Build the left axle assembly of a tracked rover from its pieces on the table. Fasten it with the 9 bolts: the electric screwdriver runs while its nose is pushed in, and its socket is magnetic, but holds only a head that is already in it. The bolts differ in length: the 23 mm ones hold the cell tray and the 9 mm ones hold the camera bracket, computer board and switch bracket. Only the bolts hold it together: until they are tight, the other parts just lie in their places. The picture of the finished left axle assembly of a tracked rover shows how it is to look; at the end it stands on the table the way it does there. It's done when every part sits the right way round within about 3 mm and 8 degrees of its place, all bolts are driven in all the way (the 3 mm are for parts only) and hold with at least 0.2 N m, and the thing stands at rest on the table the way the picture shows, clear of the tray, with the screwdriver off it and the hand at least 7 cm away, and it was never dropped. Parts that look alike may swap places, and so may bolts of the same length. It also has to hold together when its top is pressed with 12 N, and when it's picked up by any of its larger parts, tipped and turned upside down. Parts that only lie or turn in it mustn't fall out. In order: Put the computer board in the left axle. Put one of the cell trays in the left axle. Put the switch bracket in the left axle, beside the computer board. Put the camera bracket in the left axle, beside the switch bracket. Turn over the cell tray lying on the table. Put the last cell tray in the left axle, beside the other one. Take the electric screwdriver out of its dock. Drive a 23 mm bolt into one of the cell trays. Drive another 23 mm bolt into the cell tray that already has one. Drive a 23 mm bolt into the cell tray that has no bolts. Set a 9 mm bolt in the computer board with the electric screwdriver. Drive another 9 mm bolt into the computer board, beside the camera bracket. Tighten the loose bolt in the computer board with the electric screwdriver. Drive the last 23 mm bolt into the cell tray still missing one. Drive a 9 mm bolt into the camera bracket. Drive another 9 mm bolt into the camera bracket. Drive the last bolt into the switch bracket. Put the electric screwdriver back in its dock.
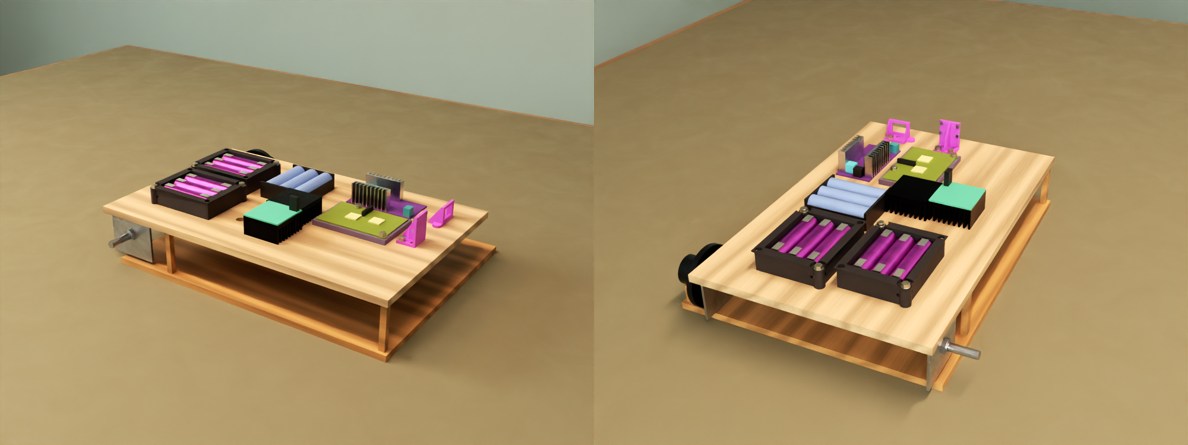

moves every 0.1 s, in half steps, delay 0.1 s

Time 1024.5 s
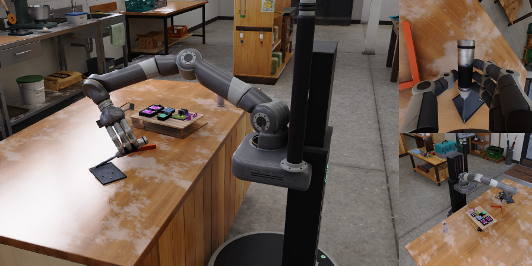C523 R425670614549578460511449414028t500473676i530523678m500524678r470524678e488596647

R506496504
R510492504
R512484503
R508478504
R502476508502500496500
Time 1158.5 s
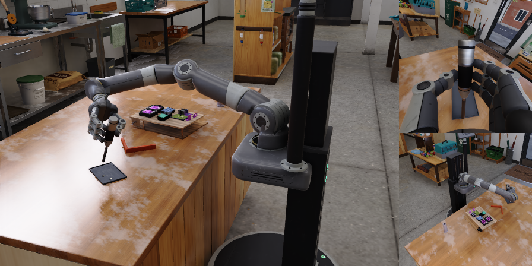C523 R411648599536536414413480455027t500473676i530524678m500524677r470524677e485608650

R528508507511470517500
R529510511509470518500
R531510513507468518500
R529512517507468520500
R529514521505468522500
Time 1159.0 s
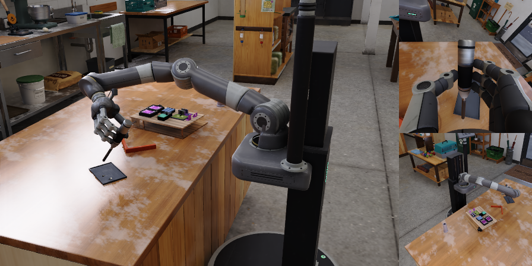C523 R419651602550550430433471431027t500473676i530524678m500524677r470524677e483605646

R529514523503468522500
R525516525503470520500
R523518529503470520500
R524518533501470520500
R522518535497470520500
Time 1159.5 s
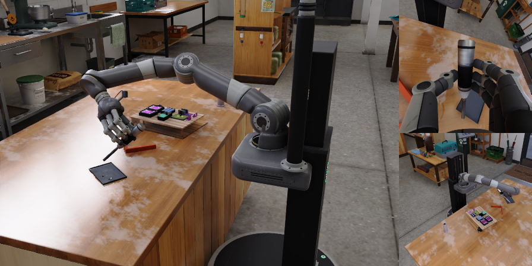C523 R426656609557563447462463415027t500473676i530524678m500524677r470524677e485600646

R518518537495470520500
R514518537495470520500
R512516535495474518500
R507514528495480514500
R503508518496488508500
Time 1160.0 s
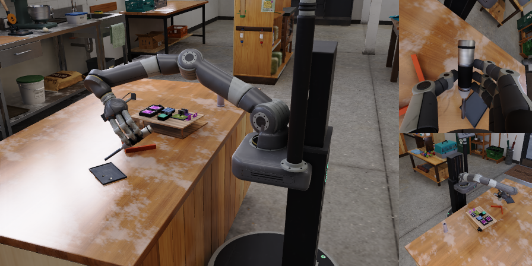C523 R431662619557571458493454412027t500473676i530524678m500524677r470524677e489597649

hold
hold
R502498500
hold
hold
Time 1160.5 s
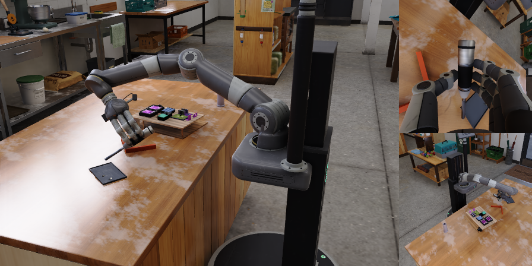C523 R431663621557572460497453412027t500473676i530524678m500524677r470524677e489596650

Rr500486496
hold
hold
hold
hold
Rr500486495
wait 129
R500496500
R500490500
R500480500
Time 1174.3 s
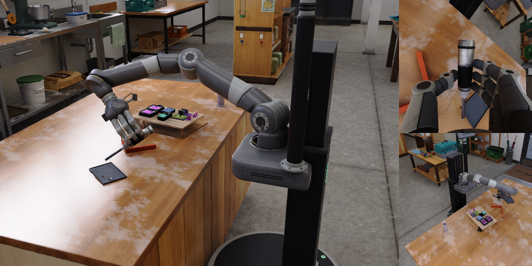C523 R431662621557572460497453412027t500473676i530524678m500524677r470524678e489596650

R502472492504498502500
R507472476510496502500
R514478459518494501500
R519488443524490503500e507464478
R523496431530488505500
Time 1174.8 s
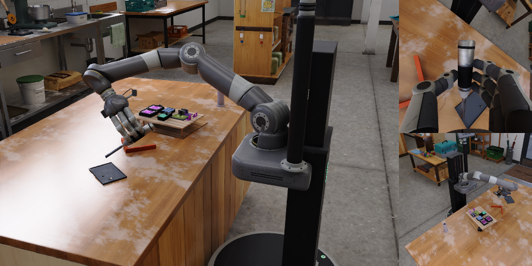C523 R433657614557576469501462407027t500473676i530524678m500524677r470524678e491590646

R524502425532488504500
R524502423532488506500
R526506425532488506500
R526506425530488509500
R526510425530488509500e492480450
